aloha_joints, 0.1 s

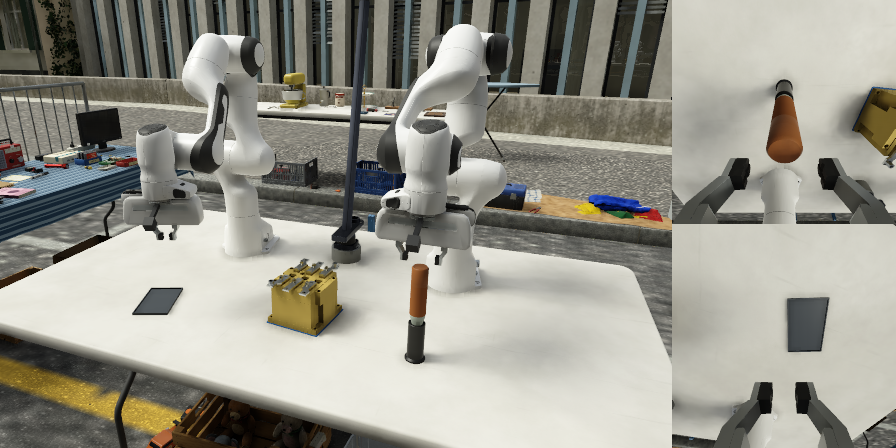R joints 0 -11 5 150 1 41 -197, 481 -331 216, 0 0 -100, 34 -94 0, 20. L joints -1 -17 4 149 1 48 -179, 474 345 258, 0 0 -100, 0 -100 0, 60. Camera 1435 523 689, -87 -34 -35, -36 93 0
[-0.025, -0.304, 0.062, 2.605, 0.022, 0.836, -3.123, 0.75, -0.008, -0.195, 0.080, 2.625, 0.025, 0.713, -3.436, 0.25]

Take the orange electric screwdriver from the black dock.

[-0.025, -0.304, 0.062, 2.605, 0.022, 0.836, -3.123, 0.75, -0.008, -0.195, 0.080, 2.624, 0.024, 0.714, -3.434, 0.25]
